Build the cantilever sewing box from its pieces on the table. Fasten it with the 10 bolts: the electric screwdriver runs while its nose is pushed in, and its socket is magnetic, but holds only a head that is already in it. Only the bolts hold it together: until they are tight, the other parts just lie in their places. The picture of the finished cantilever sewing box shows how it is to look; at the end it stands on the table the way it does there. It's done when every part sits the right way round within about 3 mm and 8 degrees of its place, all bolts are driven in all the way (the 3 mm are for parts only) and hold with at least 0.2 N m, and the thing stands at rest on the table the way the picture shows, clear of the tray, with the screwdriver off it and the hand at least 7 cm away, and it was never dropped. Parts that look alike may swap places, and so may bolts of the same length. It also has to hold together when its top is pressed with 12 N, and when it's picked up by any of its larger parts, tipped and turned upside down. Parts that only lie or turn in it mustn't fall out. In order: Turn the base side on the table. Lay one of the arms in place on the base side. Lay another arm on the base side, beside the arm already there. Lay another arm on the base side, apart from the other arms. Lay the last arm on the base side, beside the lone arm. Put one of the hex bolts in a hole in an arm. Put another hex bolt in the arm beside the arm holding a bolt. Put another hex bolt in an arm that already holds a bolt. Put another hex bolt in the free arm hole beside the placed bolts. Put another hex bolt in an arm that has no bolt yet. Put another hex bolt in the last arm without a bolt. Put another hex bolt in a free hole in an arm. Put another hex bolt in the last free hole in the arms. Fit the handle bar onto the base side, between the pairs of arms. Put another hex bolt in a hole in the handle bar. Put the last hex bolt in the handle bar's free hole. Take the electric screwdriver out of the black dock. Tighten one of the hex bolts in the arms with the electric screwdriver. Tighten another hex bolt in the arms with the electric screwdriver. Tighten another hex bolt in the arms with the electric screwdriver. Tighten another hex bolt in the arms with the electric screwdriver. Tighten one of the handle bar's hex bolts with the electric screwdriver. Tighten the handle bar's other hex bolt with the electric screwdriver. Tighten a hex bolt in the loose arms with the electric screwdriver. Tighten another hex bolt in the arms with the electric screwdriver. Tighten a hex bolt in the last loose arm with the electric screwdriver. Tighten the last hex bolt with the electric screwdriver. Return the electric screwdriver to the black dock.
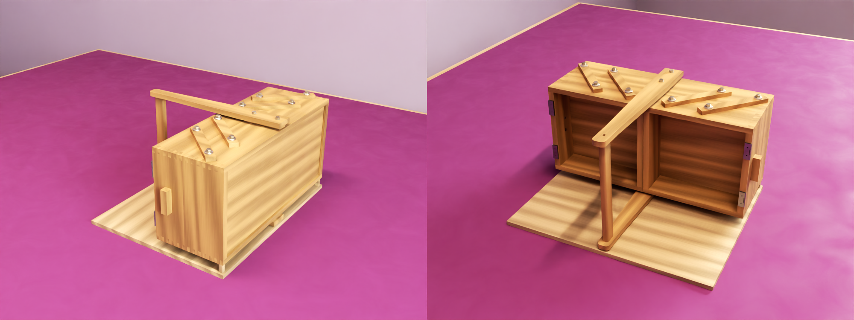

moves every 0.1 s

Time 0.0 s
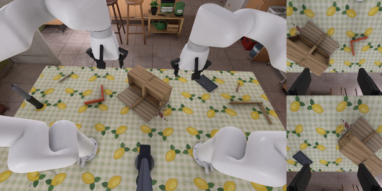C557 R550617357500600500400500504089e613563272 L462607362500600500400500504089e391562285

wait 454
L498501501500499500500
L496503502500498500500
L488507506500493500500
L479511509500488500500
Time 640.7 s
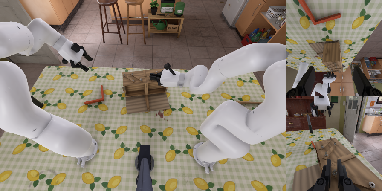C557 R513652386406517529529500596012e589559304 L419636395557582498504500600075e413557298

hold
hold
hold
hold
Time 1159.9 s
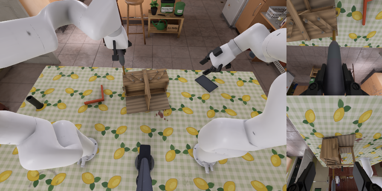C557 R586637388443582502496500400075e587557290 L469612395501594534400501502032e405557288

hold
hold
L499507499
hold
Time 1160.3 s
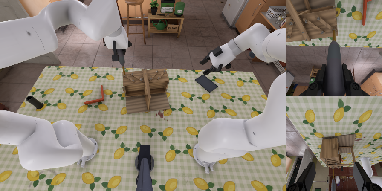C557 R586637388443582502496500400075e587557290 L469612395501594534400501502032e405557288

hold
hold
hold
hold
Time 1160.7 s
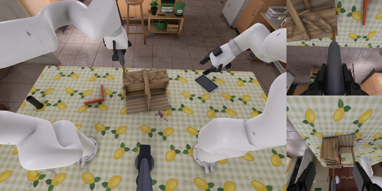C557 R586637388443582502496500400075e587557290 L469612395502594534400501502032e405557288

hold
hold
hold
L500507499
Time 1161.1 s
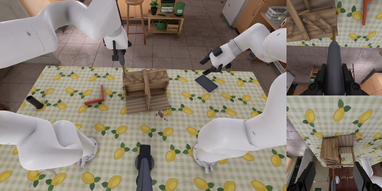C557 R586637388443582502496500400075e587557290 L469612395502594534400501502032e405557288

hold
hold
hold
hold
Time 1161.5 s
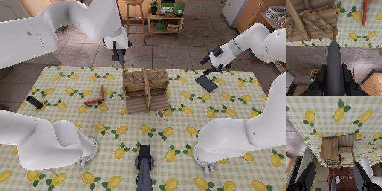C557 R586637388443582502496500400075e587557290 L469612395501594534400501502032e405557288

L500507499
hold
hold
L500507499
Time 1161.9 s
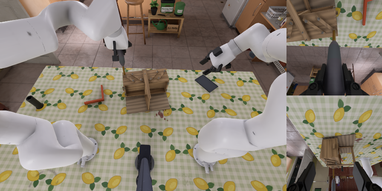C557 R586637388443582502496500400075e587557290 L469613395501594534400501502032e405557288

hold
hold
L500507498
hold
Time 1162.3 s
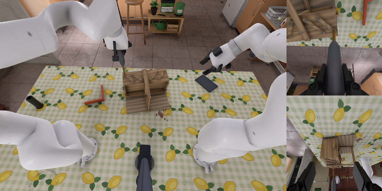C557 R586637388443582502496500400075e587557290 L469613395501594535400501501032e405557288

L500507499
hold
L499507499
hold
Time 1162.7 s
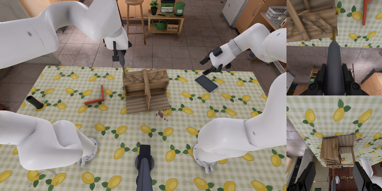C557 R586637388443582502496500400075e587557290 L469613395501594535400501502032e405557288

L499507499
hold
L500507499
L500508499
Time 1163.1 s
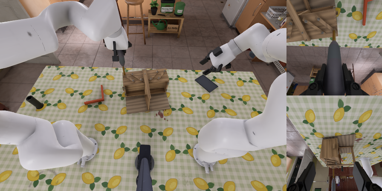C557 R586637388443582502496500400075e587557290 L469613395501594535400501502032e405557288

hold
hold
hold
hold
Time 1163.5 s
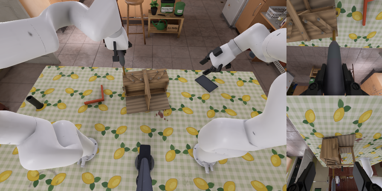C557 R586637388443582502496500400075e587557290 L469613395501594534400501501032e406557288

hold
hold
hold
hold
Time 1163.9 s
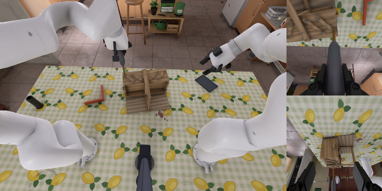C557 R586637388443582502496500400075e587557290 L469613395501594534400501502032e405557288

hold
hold
hold
hold
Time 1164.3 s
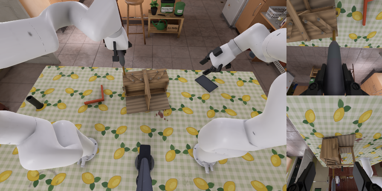C557 R586637388443582502496500400075e587557290 L469613395501594534400501502032e405557288

L500504500
L501498501
L501492501
L501488501
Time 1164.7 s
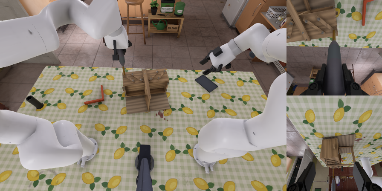C557 R586637388443582502496500400075e587557290 L469612395501594533400500502032e406557288

L501485501
L500486501
L500496499
L500500500
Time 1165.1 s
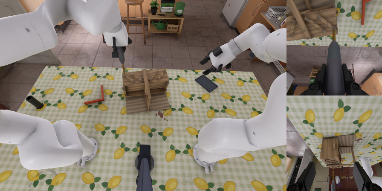C557 R586637388443582502496500400075e587557290 L469608396501594534400500502032e406557289

hold
hold
hold
hold
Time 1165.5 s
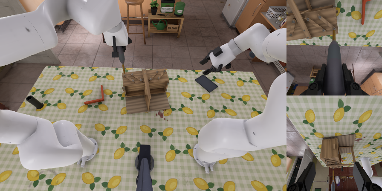C557 R586637388443582502496500400075e587557290 L469608396501594534400500502032e407557289

hold
hold
hold
hold
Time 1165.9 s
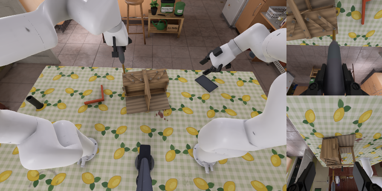C557 R586637388443582502496500400075e587557290 L469608396501594534400500502032e407557289

L500498500
L500497500
L503494501
L507491501
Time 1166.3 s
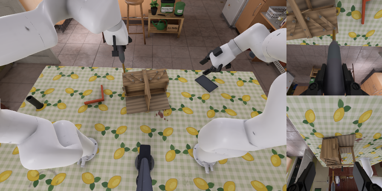C557 R586637388443582502496500400075e587557290 L470607396501594534400500502032e407557289

L515490501
L521491502501500501500
L524494502
L521495502
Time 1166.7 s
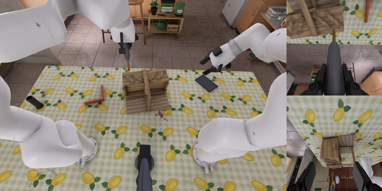C557 R586637388443582502496500400075e587557290 L477604397500594534400499502032e412557292

L516496501
L510499500
L504499500
hold
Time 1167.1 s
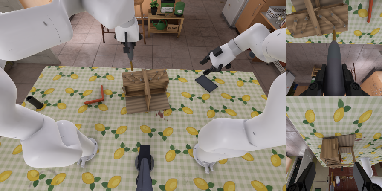C557 R586637388443582502496500400075e587557290 L482603397500594534400499502032e415556293

L500499500
hold
hold
hold
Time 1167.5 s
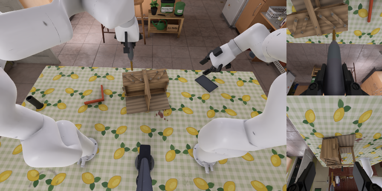C557 R586637388443582502496500400075e587557290 L482604397500594534400500502032e415556293

hold
hold
hold
hold
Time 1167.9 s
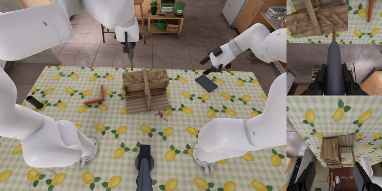C557 R586637388443582502496500400075e587557290 L482604397500594534400500502032e415556293

hold
hold
hold
hold
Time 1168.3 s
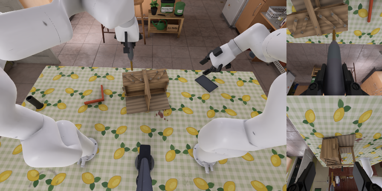C557 R586637388443582502496500400075e587557290 L482604397500594534400500502032e415556293

hold
hold
hold
hold
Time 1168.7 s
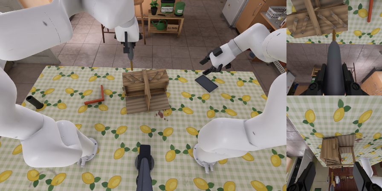C557 R586637388443582502496500400075e587557290 L482604397500594534400500502032e415556293

hold
hold
hold
hold
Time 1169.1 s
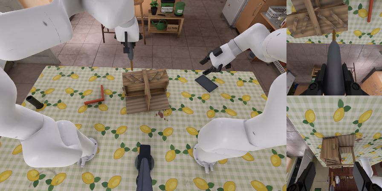C557 R586637388443582502496500400075e587557290 L482604397500594534400500502032e415556293

hold
hold
hold
hold
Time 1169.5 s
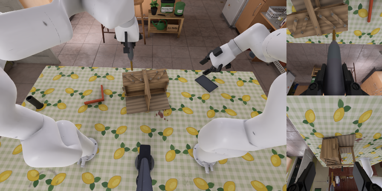C557 R586637388443582502496500400075e587557290 L482604397500594534400500502032e415556293

hold
hold
hold
hold
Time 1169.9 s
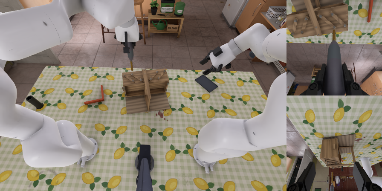C557 R586637388443582502496500400075e587557290 L482604397500594534400500502032e415556293

hold
hold
hold
hold
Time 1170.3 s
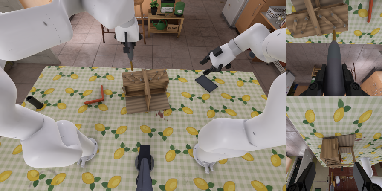C557 R586637388443582502496500400075e587557290 L482604397500594534400500502032e415556293

hold
hold
hold
hold
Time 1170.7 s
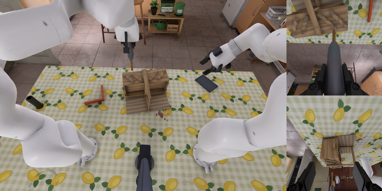C557 R586637388443582502496500400075e587557290 L482604397500594534400500502032e415556293

hold
hold
hold
hold
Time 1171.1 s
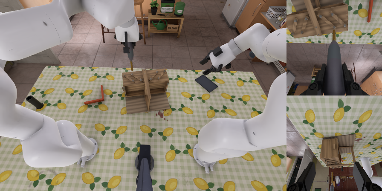C557 R586637388443582502496500400075e587557290 L482604397500594534400500502032e415556293

hold
hold
hold
hold
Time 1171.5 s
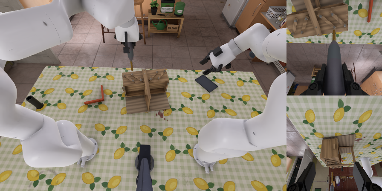C557 R586637388443582502496500400075e587557290 L482604397500594534400500502032e415556293

hold
hold
hold
hold
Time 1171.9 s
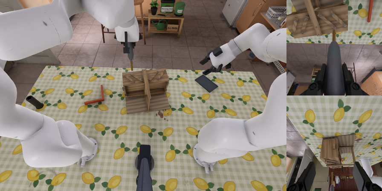C557 R586637388443582502496500400075e587557290 L482604397500594534400500502032e415556293

hold
hold
hold
hold
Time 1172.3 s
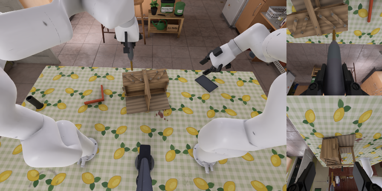C557 R586637388443582502496500400075e587557290 L482604397500594534400500502032e415556293

hold
hold
hold
hold
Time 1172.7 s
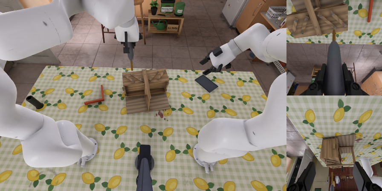C557 R586637388443582502496500400075e587557290 L482604397500594534400500502032e415556293

hold
hold
hold
hold
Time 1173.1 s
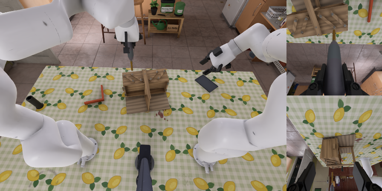C557 R586637388443582502496500400075e587557290 L482604397500594534400500502032e415556293

hold
hold
hold
hold
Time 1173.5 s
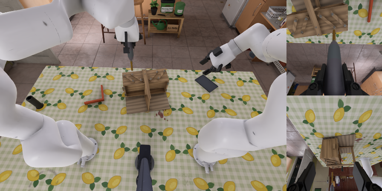C557 R586637388443582502496500400075e587557290 L482604397500594534400500502032e415556293

hold
L500501500
L499505499
L499510498
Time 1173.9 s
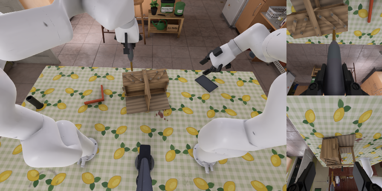C557 R586637388443582502496500400075e587557290 L482605397500594534400499502032e415556293

L499511498
L500511498
L500507499
L500504500
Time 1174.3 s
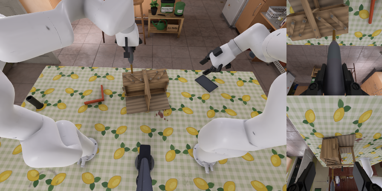C557 R586637388443582502496500400075e587557290 L482609396500594534400499502032e414556293

L499503500
hold
L499502499
L500503499
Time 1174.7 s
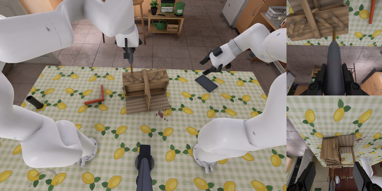C557 R586637388443582502496500400075e587557290 L481610396500594535400500502032e414556293

L500504498
L500506498
L499507498
L498509499
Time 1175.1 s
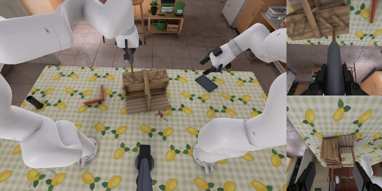C557 R586637388443582502496500400075e587557290 L482611396501593536400501502032e413556292

L499509498
L498509498
L498509497
L498508497
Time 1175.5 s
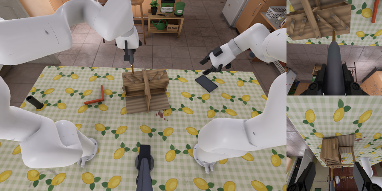C557 R586637388443582502496500400075e587557290 L482612396502593537400502502032e412556291

L498509497
L498508498
hold
hold
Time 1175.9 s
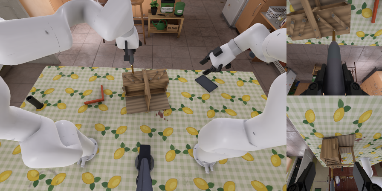C557 R586637388443582502496500400075e587557290 L482612396502593537400502502031e412556291

hold
hold
hold
hold
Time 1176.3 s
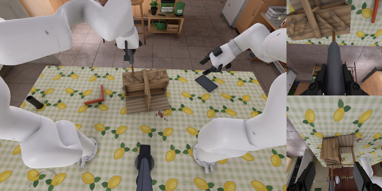C557 R586637388443582502496500400075e587557290 L482612396502593537400502502031e412556291

hold
L497508498
hold
L498508499
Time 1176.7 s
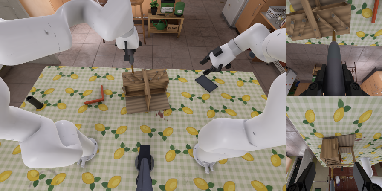C557 R586637388443582502496500400075e587557290 L482612396502593537400502502031e412556291

hold
L498509498
hold
hold
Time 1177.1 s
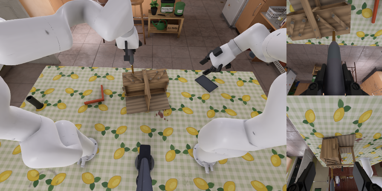C557 R586637388443582502496500400075e587557290 L482612396502593537400502502031e412556292

hold
hold
L497508498
hold
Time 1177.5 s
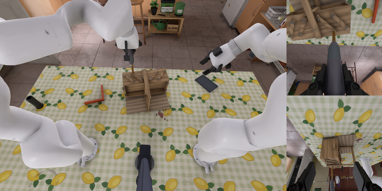C557 R586637388443582502496500400075e587557290 L482612396502593537400502502031e412556292

hold
L498509499
hold
hold
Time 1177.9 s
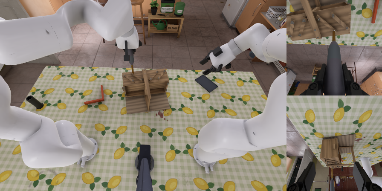C557 R586637388443582502496500400075e587557290 L482612396502593537400502502031e412556292

hold
hold
hold
hold
